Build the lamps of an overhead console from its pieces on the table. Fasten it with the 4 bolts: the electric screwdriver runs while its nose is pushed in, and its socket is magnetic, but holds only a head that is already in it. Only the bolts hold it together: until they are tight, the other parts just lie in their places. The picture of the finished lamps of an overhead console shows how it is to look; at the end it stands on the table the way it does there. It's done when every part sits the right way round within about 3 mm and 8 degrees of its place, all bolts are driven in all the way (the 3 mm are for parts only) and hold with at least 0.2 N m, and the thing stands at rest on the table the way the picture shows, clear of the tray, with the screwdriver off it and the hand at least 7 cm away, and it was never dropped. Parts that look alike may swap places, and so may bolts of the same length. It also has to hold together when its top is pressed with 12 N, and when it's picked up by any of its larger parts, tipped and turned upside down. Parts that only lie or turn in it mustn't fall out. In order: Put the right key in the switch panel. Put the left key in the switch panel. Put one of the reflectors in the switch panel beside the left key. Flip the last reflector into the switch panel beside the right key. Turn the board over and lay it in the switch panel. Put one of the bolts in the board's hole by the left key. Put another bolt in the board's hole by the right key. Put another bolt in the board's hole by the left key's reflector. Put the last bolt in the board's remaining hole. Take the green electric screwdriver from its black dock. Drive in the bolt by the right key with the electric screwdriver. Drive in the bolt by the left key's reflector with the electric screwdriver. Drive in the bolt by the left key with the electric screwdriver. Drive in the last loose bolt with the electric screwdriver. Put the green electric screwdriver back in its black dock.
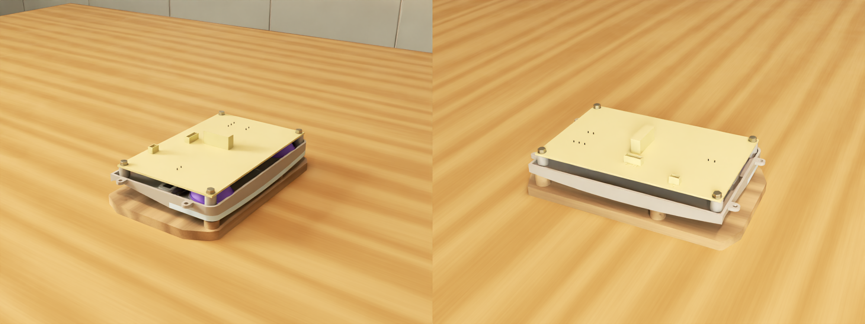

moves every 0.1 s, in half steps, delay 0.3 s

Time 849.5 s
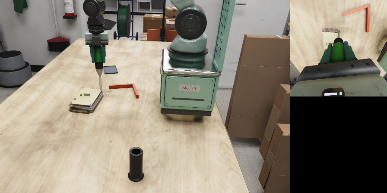C529 R453598507501600500600499509036e496471496

hold
hold
hold
hold
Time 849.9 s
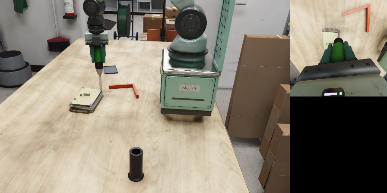C529 R453598507501600500600499509036e496471496

hold
hold
hold
hold
